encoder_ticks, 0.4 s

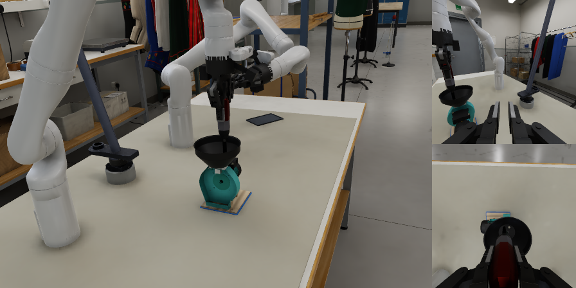R joints 8 30 -51 79 23 81 -57, 425 -41 299, 0 0 -100, 3 -100 0, 30. L joints -57 64 -62 102 -18 86 120, 334 241 290, -50 -86 -12, -86 51 0, 14. Camera 821 -890 605, -41 82 -39, 90 42 -6
2135,2392,1467,2949,2311,2974,1403,30,1395,2771,1340,3204,1839,3025,3411,14

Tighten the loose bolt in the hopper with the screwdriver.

2133,2396,1468,2958,2312,2962,1402,0,1395,2771,1340,3204,1839,3025,3411,14
